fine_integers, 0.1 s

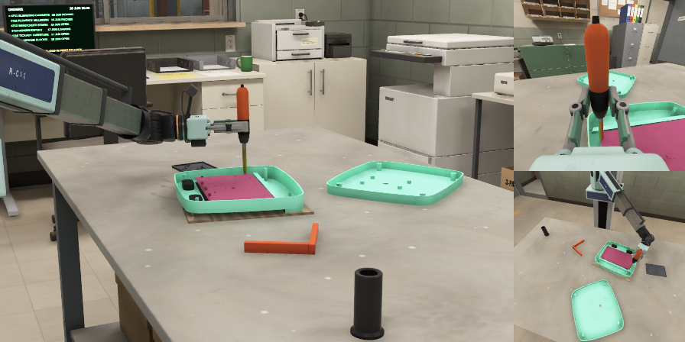R 765 440 152, 93 -36 1, -36 -93 4, 29. Base. Camera 56 -1239 473, 40 89 -23, 91 -41 -1
76498,44046,15181,20012,-3293,20119,2933,0,0,0

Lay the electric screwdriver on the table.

76378,43977,15066,20081,-3250,19971,3,1,11,4
